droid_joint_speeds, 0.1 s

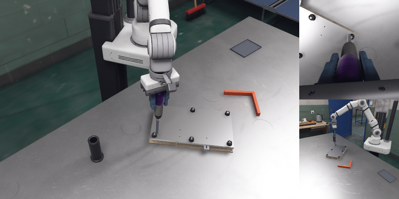R joints 67 28 94 0 58 -19, 273 -513 973, 0 -1 -100, -74 -67 1, 34. Torso joints 455. Base. Camera 449 -1152 1651, -22 67 -71, 95 31 0

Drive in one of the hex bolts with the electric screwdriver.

[-0.08, -0.05, 0.13, -0.22, -0.09, 0.20, 1.00, 0.000, 0.000, 0.000, 0.00]
